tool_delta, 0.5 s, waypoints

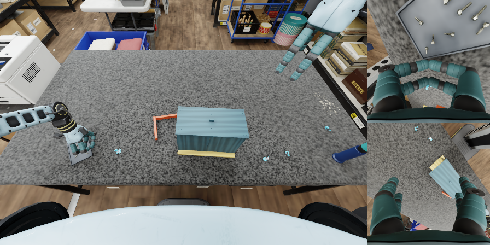R 293 231 330, 0 100 0, -71 0 -70, 112, tips 19 -66 131, 19 66 131, -19 66 131, -19 -66 131. L -436 650 257, 23 92 -30, -6 32 94, 0, tips 19 6 108, 19 -6 109, -19 -6 109, -19 6 109. Base. Head 0 58. Camera 1439, 0 85 53, 100 0 0

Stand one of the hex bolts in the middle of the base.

R500500500500500500500t500500500i500500500 L510503508480499500500t500502500i500498499m500498499r500502499
